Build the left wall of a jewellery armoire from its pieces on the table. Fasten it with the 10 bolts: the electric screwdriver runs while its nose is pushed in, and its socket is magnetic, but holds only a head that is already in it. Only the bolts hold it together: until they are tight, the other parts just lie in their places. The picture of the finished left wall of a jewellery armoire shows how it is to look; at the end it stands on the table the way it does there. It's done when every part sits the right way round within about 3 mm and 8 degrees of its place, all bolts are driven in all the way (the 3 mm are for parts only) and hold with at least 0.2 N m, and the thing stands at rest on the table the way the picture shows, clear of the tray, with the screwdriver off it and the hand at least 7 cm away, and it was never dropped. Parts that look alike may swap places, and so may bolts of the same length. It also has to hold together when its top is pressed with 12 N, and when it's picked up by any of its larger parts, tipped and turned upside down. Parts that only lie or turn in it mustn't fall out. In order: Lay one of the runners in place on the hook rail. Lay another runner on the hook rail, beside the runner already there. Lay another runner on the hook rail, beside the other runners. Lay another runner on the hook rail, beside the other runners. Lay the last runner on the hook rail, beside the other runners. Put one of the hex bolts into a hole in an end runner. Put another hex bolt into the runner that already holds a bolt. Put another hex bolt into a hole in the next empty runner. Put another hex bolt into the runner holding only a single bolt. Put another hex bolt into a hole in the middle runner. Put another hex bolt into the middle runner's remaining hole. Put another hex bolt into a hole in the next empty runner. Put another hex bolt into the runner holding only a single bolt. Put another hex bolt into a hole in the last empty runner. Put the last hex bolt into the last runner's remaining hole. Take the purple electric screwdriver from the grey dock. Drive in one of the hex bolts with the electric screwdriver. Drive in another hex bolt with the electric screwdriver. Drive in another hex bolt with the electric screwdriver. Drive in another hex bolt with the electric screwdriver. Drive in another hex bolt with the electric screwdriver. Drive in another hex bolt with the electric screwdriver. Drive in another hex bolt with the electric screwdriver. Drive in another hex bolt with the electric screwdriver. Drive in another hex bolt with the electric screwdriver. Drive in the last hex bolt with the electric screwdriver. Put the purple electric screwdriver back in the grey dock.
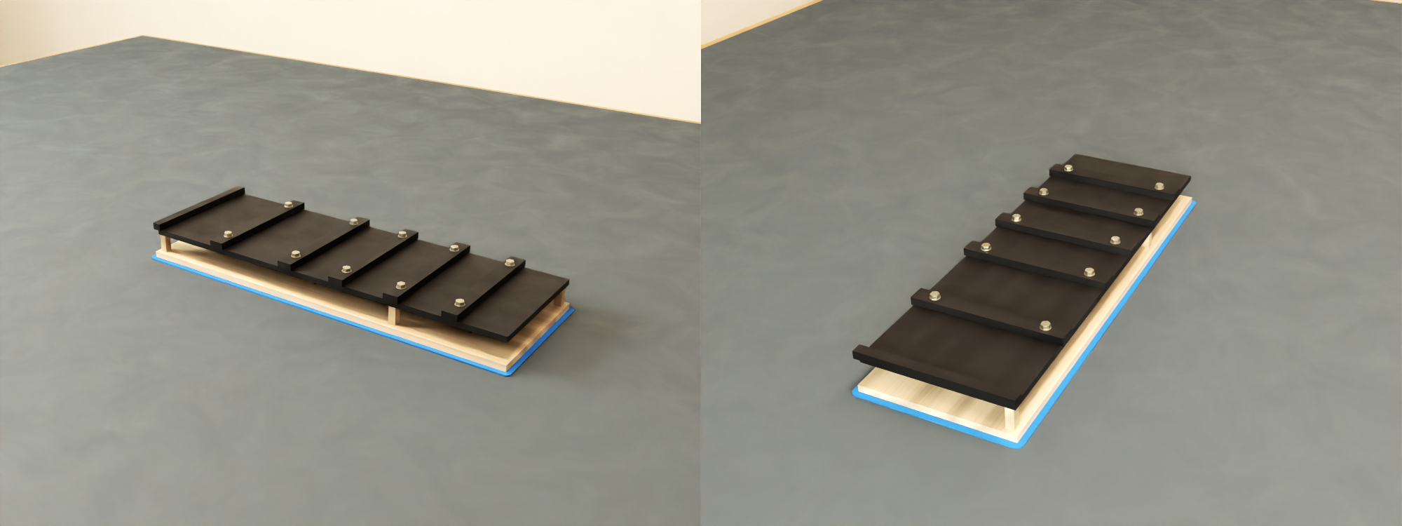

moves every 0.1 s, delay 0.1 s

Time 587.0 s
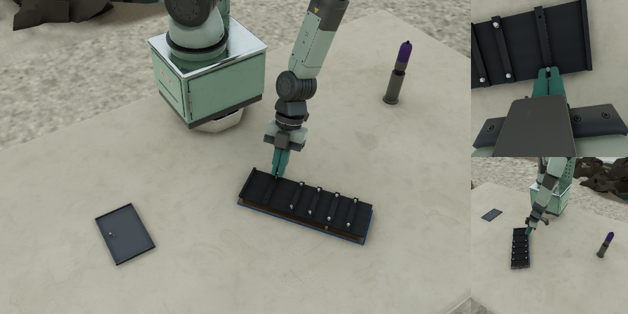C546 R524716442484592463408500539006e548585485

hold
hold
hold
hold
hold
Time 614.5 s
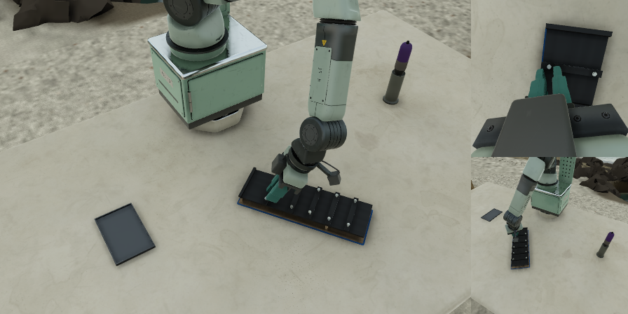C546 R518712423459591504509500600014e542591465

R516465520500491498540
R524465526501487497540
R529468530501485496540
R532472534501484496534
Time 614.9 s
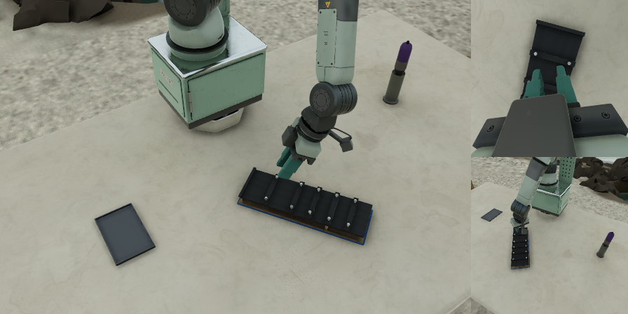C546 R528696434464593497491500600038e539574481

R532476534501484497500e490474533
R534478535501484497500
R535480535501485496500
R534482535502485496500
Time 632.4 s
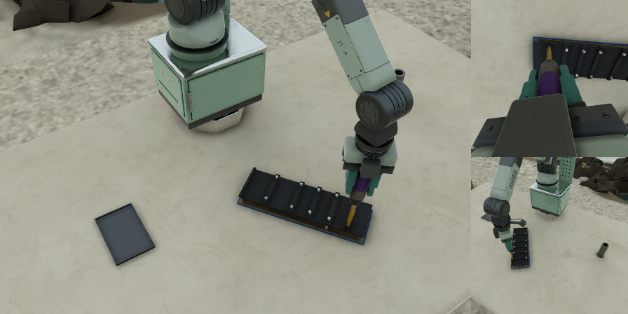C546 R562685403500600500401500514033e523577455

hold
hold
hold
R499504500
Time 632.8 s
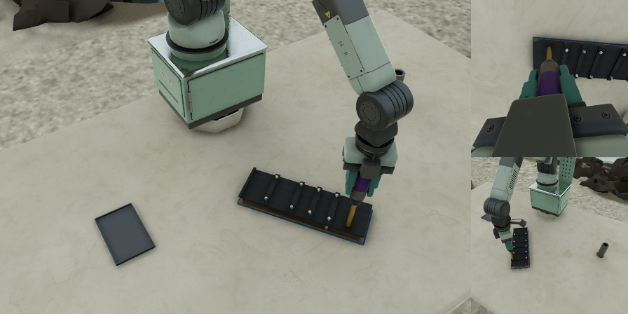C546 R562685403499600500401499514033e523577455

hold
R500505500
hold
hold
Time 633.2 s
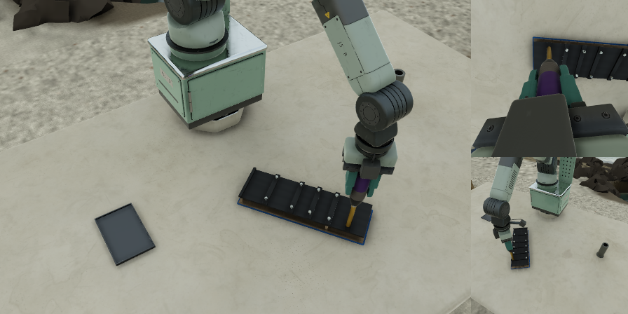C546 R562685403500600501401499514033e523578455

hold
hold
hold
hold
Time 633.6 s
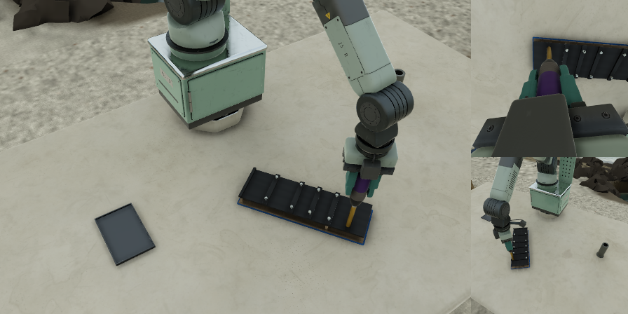C546 R562686403499600501401499514033e523578455

hold
hold
hold
hold
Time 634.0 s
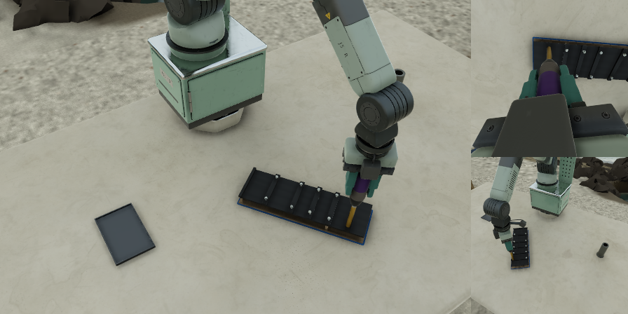C546 R562686403499600501401499514033e523578455

hold
hold
hold
hold
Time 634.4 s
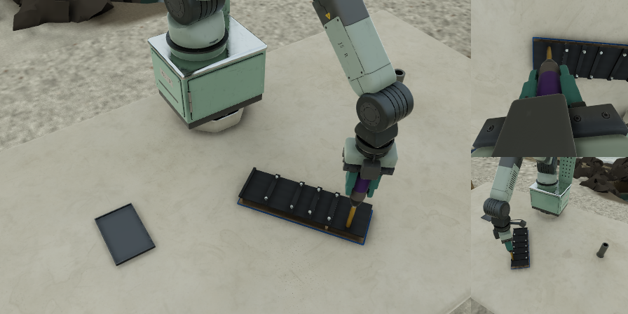C546 R562686403499600501401499514033e523578455

hold
hold
hold
hold
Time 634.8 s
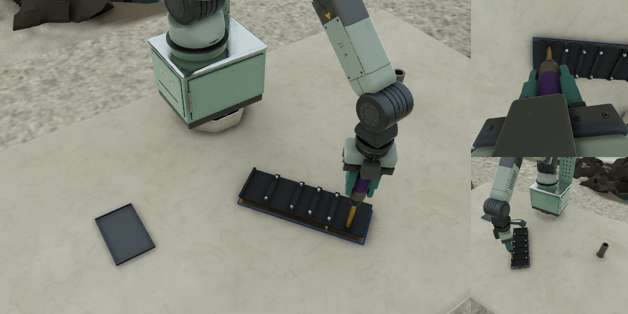C546 R562686403499600501401499514033e523578455

hold
hold
hold
hold
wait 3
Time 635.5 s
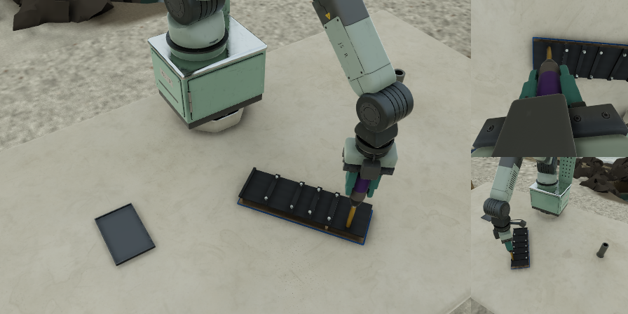C546 R562686403499600501401499514033e523578455

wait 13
R499503501500499500500
R500503500500497500500
R500498500500495500500
R500487501500496500500
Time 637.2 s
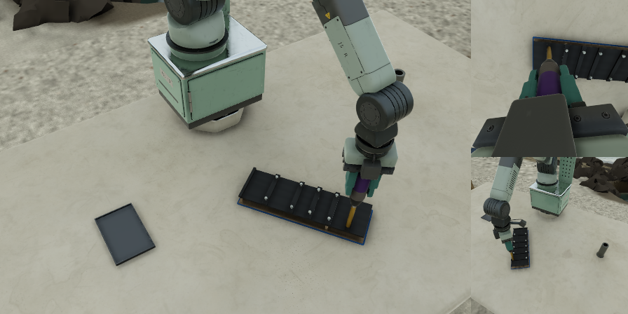C546 R562686403499600501401499511033e523578455

R496481503
R490482505
R484490507500502500500
R481497509500503500500
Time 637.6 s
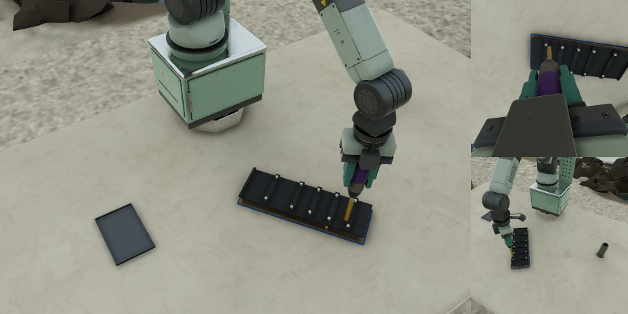C546 R559680404499600500400499508033e520573457

R482502509500503500500
R484506507500503500500
R489508505
R495506502
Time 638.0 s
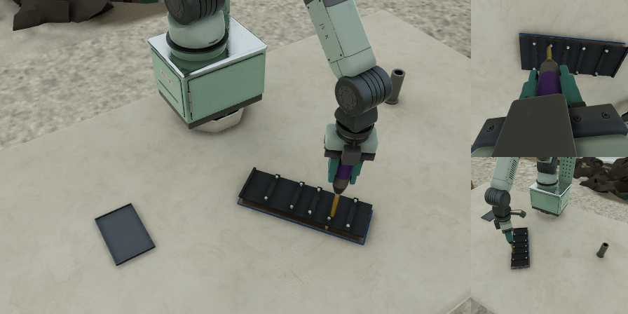C546 R552681407500600500401500513033e517569458

R499504499
R500502498
R500502499
R500502500
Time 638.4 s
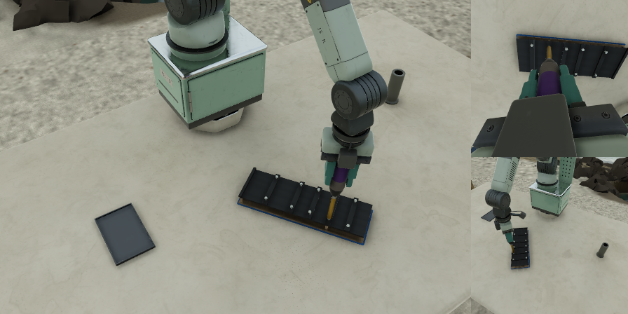C546 R551683407500600500401500513033e517570458

R500503500
R500504500
R499505500
R499505501
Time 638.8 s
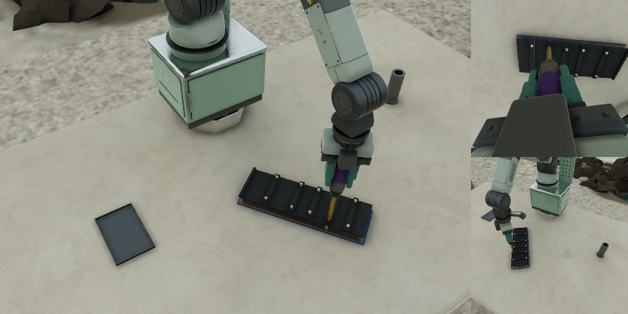C546 R552684407499600500401499513033e517570457

R499506501
R500505501
R500505500
hold
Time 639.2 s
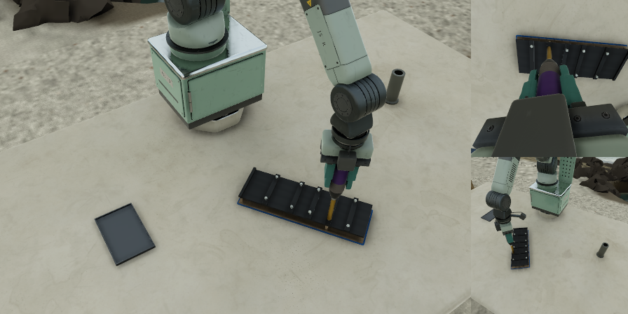C546 R551685407500600500401499513033e518571457

R499504500
hold
hold
hold
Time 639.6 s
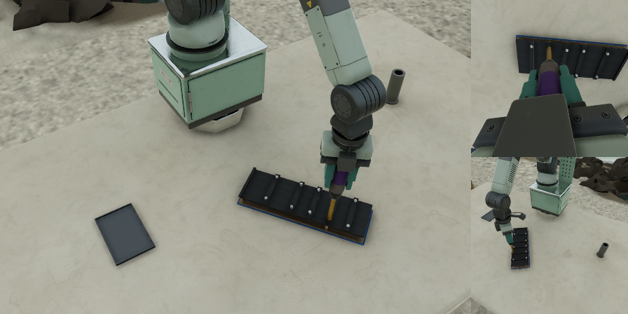C546 R551685407500600501401500513033e518571457

hold
hold
hold
hold
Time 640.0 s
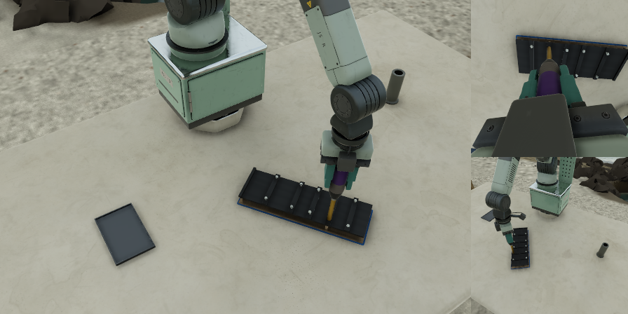C546 R551685407500600501401500513033e518571457

hold
R499504500
hold
R500504500
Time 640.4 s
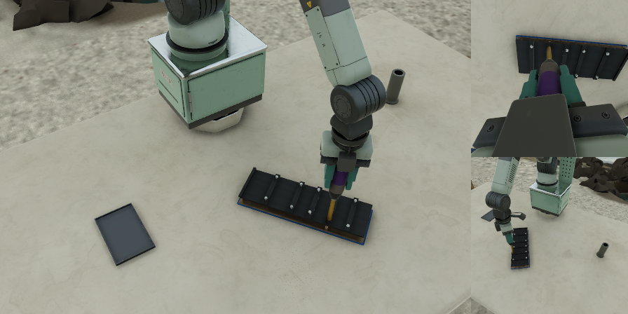C546 R551685407500600501401500513033e518571457

hold
hold
hold
R500504500
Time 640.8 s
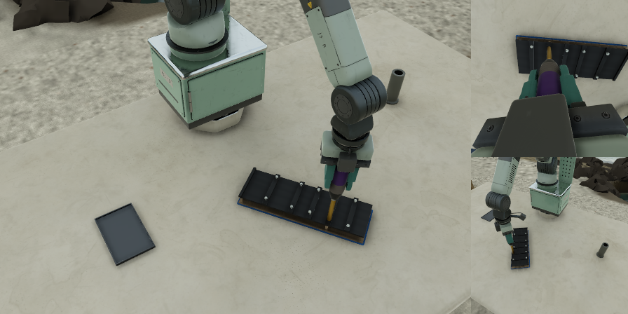C546 R551685407499600501401499513033e518571457

hold
hold
hold
R499504501
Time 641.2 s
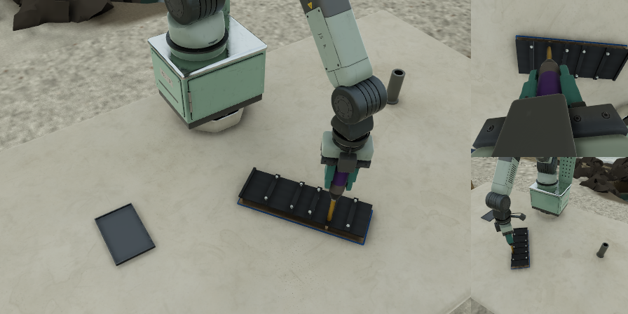C546 R552685407499600501401499513033e518572456

hold
hold
R500504500
hold
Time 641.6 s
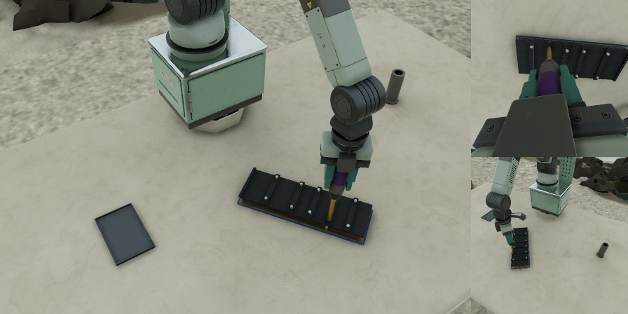C546 R551686407500600500401500513033e518571457

hold
hold
hold
hold
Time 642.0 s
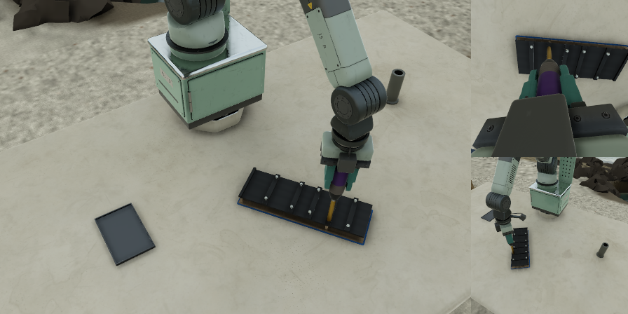C546 R551686407499600501401499513033e518572456

hold
hold
hold
hold
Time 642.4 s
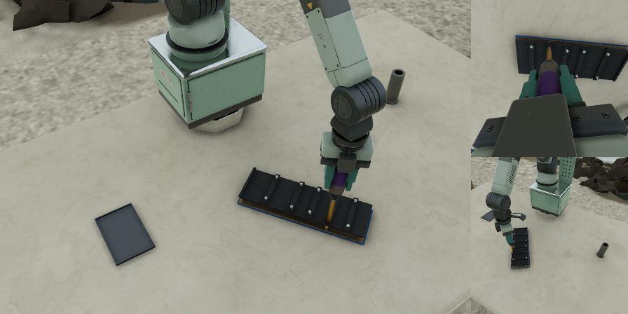C546 R551686407499600501401499513033e518572456

hold
hold
hold
hold
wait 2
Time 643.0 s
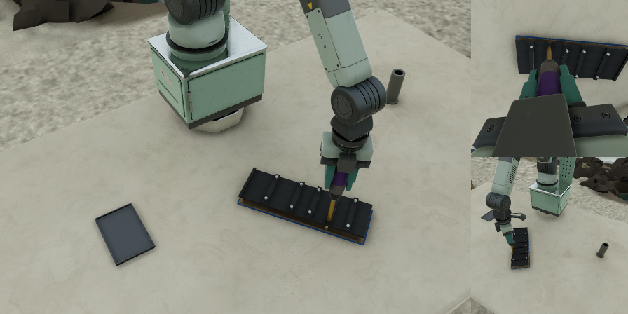C546 R551686407499600501401499513033e518572456

R500503500500499500500
R500503500500497500500
R499495500500496500500
R498483500500496500500
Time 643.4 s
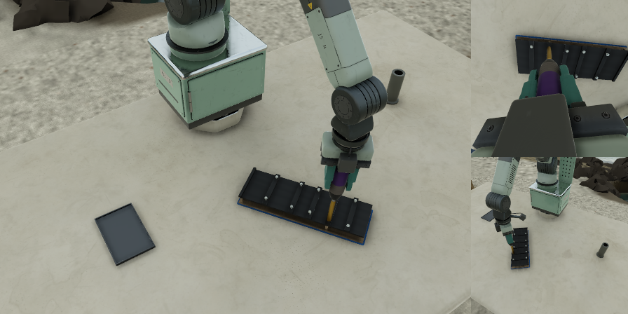C546 R552686407499600501401499511033e518572456

R493481502500499500500
R488485505
R483494508500502500500
R481499509500503500500
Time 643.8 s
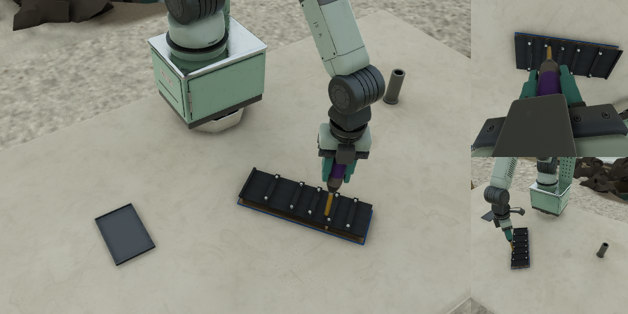C546 R549680408499600501400499509033e515567459

R482504508500503500500
R485508506500503500500
R490508504
R496506501
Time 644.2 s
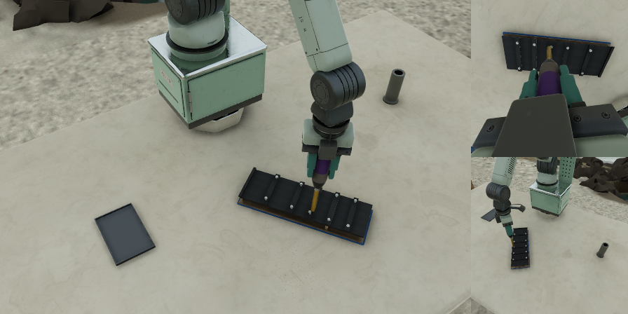C546 R541682411500600501401500513033e511564460

R500503500
R502502499
R501502499
R501502499
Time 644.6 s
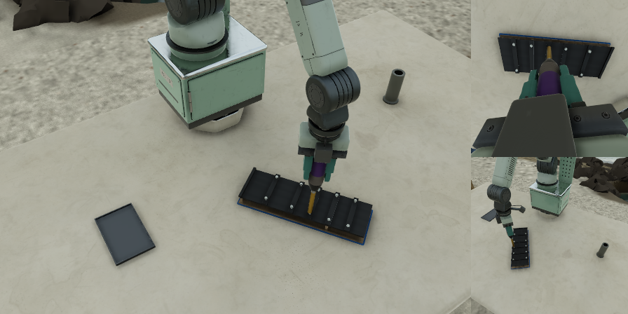C546 R541683412500600501401500513033e512565459

R501502500
R501503500
R500504500
R499504500
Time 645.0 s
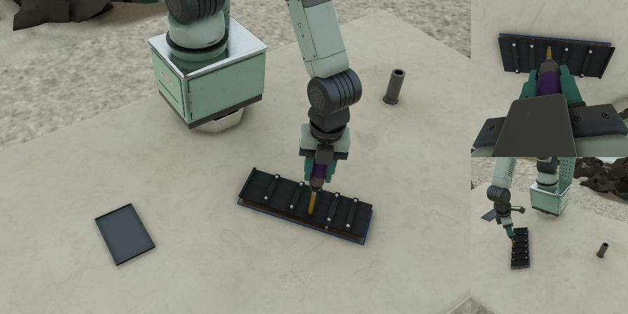C546 R541684411499600501401499513033e512566459

R499504501
R499505501
hold
hold
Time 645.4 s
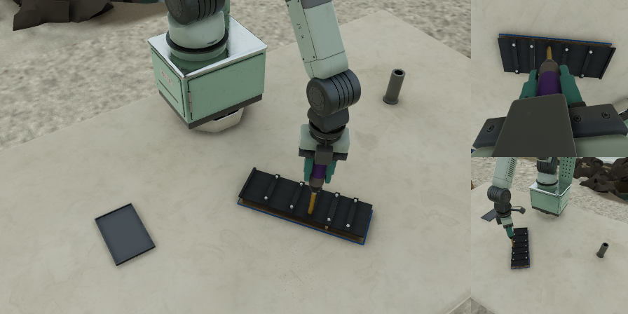C546 R541685412500600501401500513033e512566458

hold
hold
hold
hold
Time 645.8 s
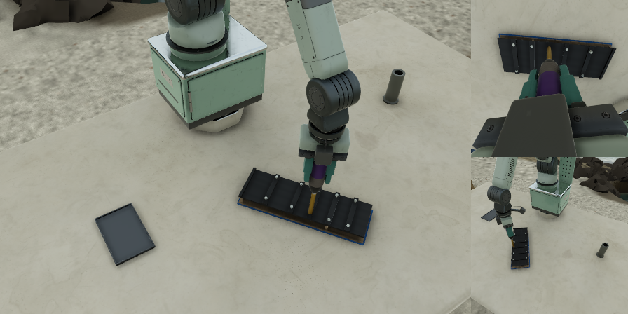C546 R541685412500600501401500513033e512566458

hold
R500504501
hold
R500505501
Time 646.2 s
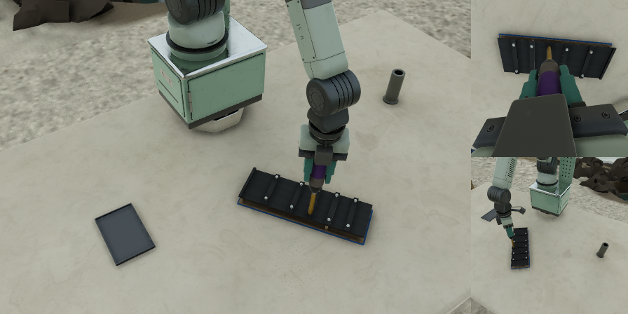C546 R541685412500600501401500513033e512566458

hold
hold
hold
hold
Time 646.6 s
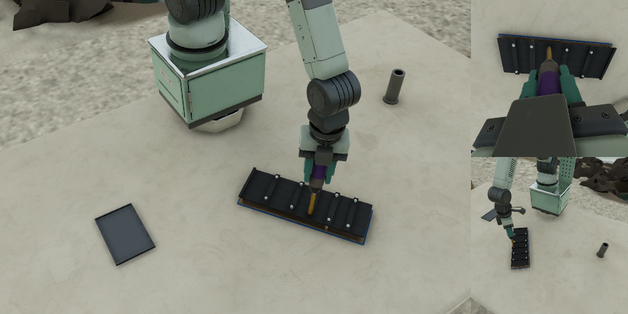C546 R541685412499600501401499513033e513566458

hold
R500504501
R500505501
hold
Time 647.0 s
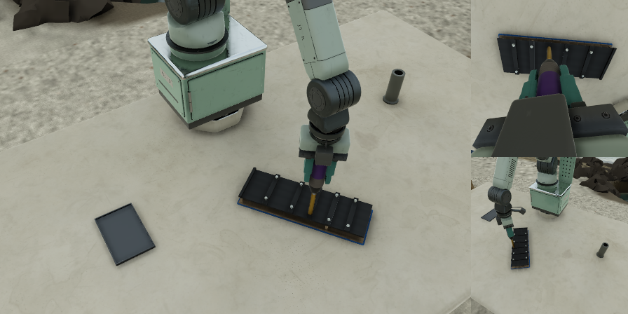C546 R541685412499600501401499513033e513566458

hold
hold
hold
hold
